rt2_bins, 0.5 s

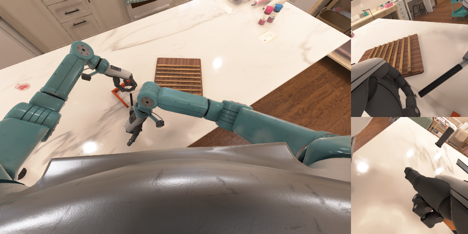R 280 139 30, -12 -11 -99, -27 96 -8, 0, tips 65 95 79, 22 38 59, 5 36 58. L 490 200 52, -33 -9 -94, -24 97 0, 0, tips 18 -39 106, 20 -52 108, 6 -45 63. Base. Head -4 68. Camera 136 -4 549, 37 -3 -93, -7 -100 0

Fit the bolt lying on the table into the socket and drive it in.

0 128 128 128 128 128 128 255 128 128 128 128 128 128 128 128 128 127 127 124 128 128 131 255 128 128 128 128 128 128 128 128 128 128 128 128 128 128
